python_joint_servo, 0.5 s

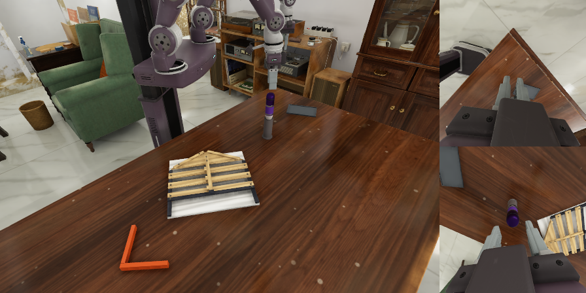R joints -13 24 18 101 -1 34 1, 450 -101 1026, 5 1 -100, 21 -98 0, 52. L joints 25 28 19 90 0 43 70, 448 370 1027, 1 0 -100, 100 10 1, 14. Torso joints 782. Base. Camera 531 -996 1423, -26 73 -63, 95 30 -5
right.servo_j([-0.222, 0.410, 0.323, 1.763, -0.009, 0.594, 0.014])
right.gripper.move(0.052)
left.servo_j([0.438, 0.494, 0.332, 1.569, 0.001, 0.746, 1.222])
left.gripper.move(0.014)
torso.move(0.782)
base.move(0.000, 0.000, 0.000)

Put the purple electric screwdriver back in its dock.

right.servo_j([-0.225, 0.361, 0.280, 1.756, -0.010, 0.702, 0.018])
left.servo_j([0.438, 0.495, 0.332, 1.568, 0.001, 0.746, 1.223])
base.move(0.000, 0.000, 0.001)
